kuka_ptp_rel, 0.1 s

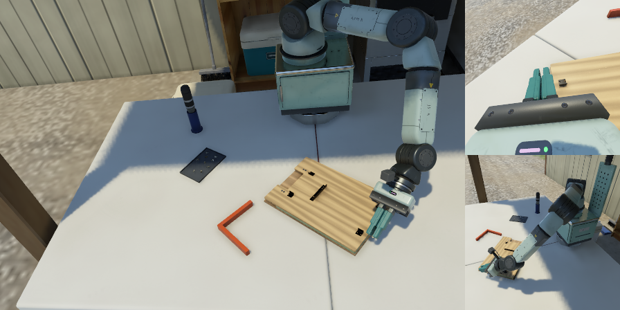R joints -51 80 -35 80 -62 28 -38, 620 117 819, 68 -53 -51, -61 -79 0, 6. Camera 1205 -51 1654, -72 -19 -67, -10 98 -16

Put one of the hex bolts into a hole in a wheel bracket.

PTP_REL {A1 -0.73, A2 -0.03, A3 -0.87, A4 1.52, A5 -0.58, A6 -1.08, A7 1.42}
GRIP(6.0)
